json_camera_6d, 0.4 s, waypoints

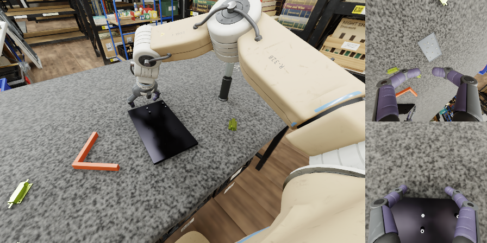R -165 -85 655, -26 32 91, 86 -34 37, 81, tips 0 -49 146, 0 49 147. L -499 173 106, -22 50 84, -89 -45 4, 22, tips 0 19 130, 0 -19 131. Base. Head -38 43. Camera 412, 0 -73 -68
{"right": {"position": [-0.165, -0.085, 0.655], "rotation": [-0.428, -0.884, 0.187, 0.864, -0.341, 0.370], "gripper": 0.081, "thumb": [0.000, -0.049, 0.146], "index": [0.000, 0.049, 0.147]}, "left": {"position": [-0.499, 0.173, 0.106], "rotation": [-0.394, 0.741, -0.544, -0.893, -0.448, 0.038], "gripper": 0.022, "thumb": [0.000, 0.019, 0.130], "index": [0.000, -0.019, 0.131]}, "base": [0.000, 0.000, 0.000], "head": [-0.663, 0.750]}

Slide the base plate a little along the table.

{"right": {"position": [-0.154, -0.066, 0.653], "rotation": [-0.415, -0.883, 0.220, 0.877, -0.324, 0.355], "gripper": 0.081, "thumb": [0.000, -0.049, 0.146], "index": [0.000, 0.048, 0.146]}, "left": {"position": [-0.499, 0.173, 0.106], "rotation": [-0.394, 0.740, -0.544, -0.893, -0.448, 0.037], "gripper": 0.022, "thumb": [0.000, 0.019, 0.130], "index": [0.000, -0.019, 0.131]}, "base": [0.000, 0.000, 0.000], "head": [-0.661, 0.750]}
